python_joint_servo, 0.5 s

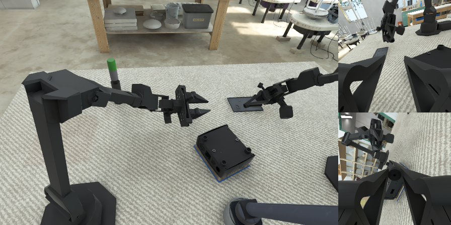R joints 21 21 115 85 73 -71, 363 -144 119, -21 94 -26, 49 -13 -86, 21. L joints 41 15 118 114 48 28, 340 39 146, 7 -97 -24, -97 -1 -26, 34. Camera -121 261 625, 67 -13 -73, -14 -99 5
right.servo_j([0.369, 0.364, 2.009, 1.490, 1.282, -1.242])
right.gripper.move(0.021)
left.servo_j([0.722, 0.265, 2.066, 1.987, 0.838, 0.480])
left.gripper.move(0.034)

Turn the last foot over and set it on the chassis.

right.servo_j([0.671, 0.453, 1.991, 2.035, 1.150, -1.264])
right.gripper.move(0.016)
left.servo_j([0.722, 0.265, 2.066, 1.988, 0.837, 0.480])
